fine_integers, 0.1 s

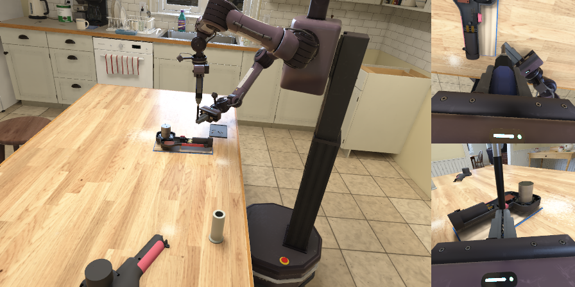R 499 58 91, 26 96 -13, 97 -26 0, 1. L 502 69 262, -6 -3 -100, 40 -92 0, 32. Base. Camera -20 1324 725, 27 -83 -48, -93 -36 9
49887,5787,9106,-15101,-11626,-13209,140,50226,6910,26238,30560,6364,-1043,3217,0,0,0

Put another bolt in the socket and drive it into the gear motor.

49871,5764,9226,-15071,-11608,-13244,17,50259,6740,26281,29104,11034,-991,0,3,-1,0
